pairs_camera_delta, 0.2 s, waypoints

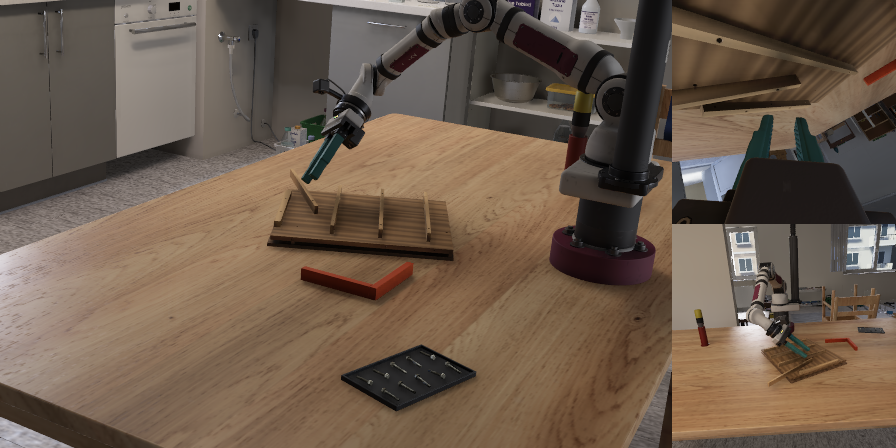R -44 -91 1752, -47 78 -41, 46 -17 -87, 23. Camera 567, 6 -94 -32

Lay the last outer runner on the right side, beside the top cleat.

position x=+5 y=+7 z=-4 rotation rx=+10.2 ry=-11.9 rz=-2.2
